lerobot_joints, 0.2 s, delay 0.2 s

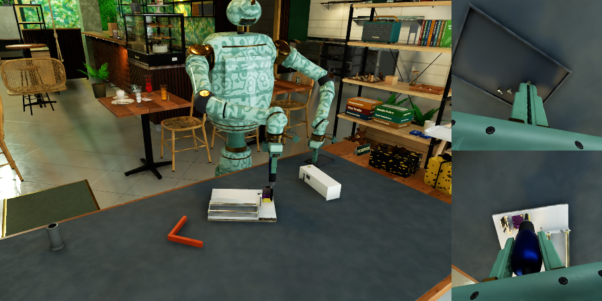R joints 64 24 -75 72 96 -101 16, 521 -153 936, 0 0 -100, 87 -48 0, 35. L joints 45 56 -95 97 70 -61 -81, 303 319 775, -3 -1 -100, 47 -88 0, 2. Torso joints 443. Base. Camera 1427 -906 1505, -79 47 -39, 51 86 0
{"right_j1.pos": 64.3, "right_j2.pos": 23.7, "right_j3.pos": -75.5, "right_j4.pos": 71.7, "right_j5.pos": 95.7, "right_j6.pos": -100.6, "right_j7.pos": 16.4, "right_grip.pos": 31, "left_j1.pos": 45.0, "left_j2.pos": 56.4, "left_j3.pos": -94.9, "left_j4.pos": 97.1, "left_j5.pos": 69.9, "left_j6.pos": -61.0, "left_j7.pos": -81.3, "left_grip.pos": 2, "t1.pos": 443.1, "forward.pos": 0.0, "left.pos": 0.0, "turn_left.pos": 0.0}

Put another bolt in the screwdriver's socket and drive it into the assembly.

{"right_j1.pos": 64.4, "right_j2.pos": 23.7, "right_j3.pos": -75.5, "right_j4.pos": 71.9, "right_j5.pos": 95.8, "right_j6.pos": -100.8, "right_j7.pos": 16.6, "right_grip.pos": 22, "left_j1.pos": 46.0, "left_j2.pos": 57.8, "left_j3.pos": -94.7, "left_j4.pos": 99.7, "left_j5.pos": 70.6, "left_j6.pos": -62.7, "left_j7.pos": -80.1, "left_grip.pos": 5, "t1.pos": 443.2, "forward.pos": 0.0, "left.pos": 0.1, "turn_left.pos": 0.0}
